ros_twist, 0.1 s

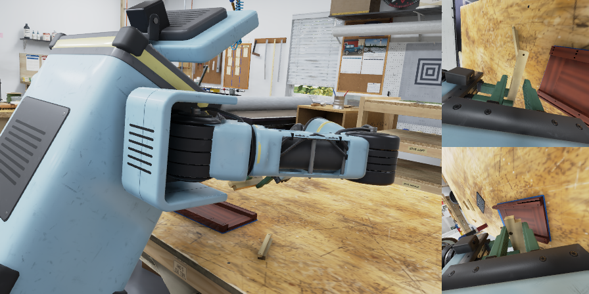R 530 -7 144, 0 71 -71, -1 -71 -71, 27. L 484 8 147, -1 -71 -70, 0 70 -71, 32. Base. Camera -303 -718 447, 67 71 -19, 73 -68 6

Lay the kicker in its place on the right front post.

right_twist: {linear: {x: 0.000, y: 0.000, z: 0.000}, angular: {x: 0.00, y: 0.00, z: 0.00}}
right_gripper: {position: 0.000}
left_twist: {linear: {x: 0.000, y: 0.000, z: 0.000}, angular: {x: 0.00, y: 0.00, z: 0.00}}
left_gripper: {position: 0.000}
cmd_vel: {linear: {x: 0.000, y: 0.000}, angular: {z: 0.00}}
